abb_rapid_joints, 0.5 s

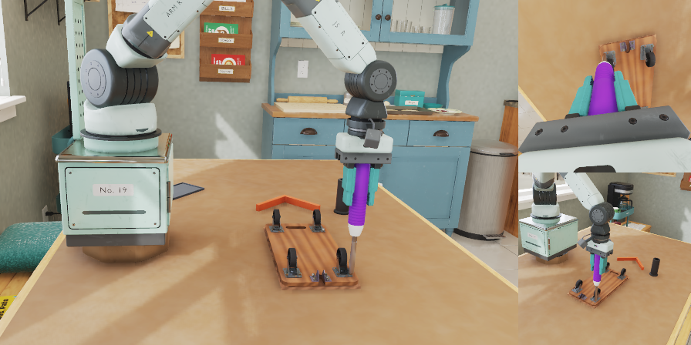R joints 46 46 36 102 -37 45 -79, 463 -207 180, 0 -1 -100, -100 3 0, 32. Camera 144 -1026 453, 14 95 -26, 99 -14 4
MoveAbsJ [45.8,45.9,35.6,101.5,-37.3,44.6,-79.5], vmax, fine, tool0;
g_MoveTo 31.7;

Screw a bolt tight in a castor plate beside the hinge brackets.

MoveAbsJ [45.9,45.9,35.7,101.5,-37.1,44.7,-79.6], vmax, fine, tool0;
g_MoveTo 0.4;
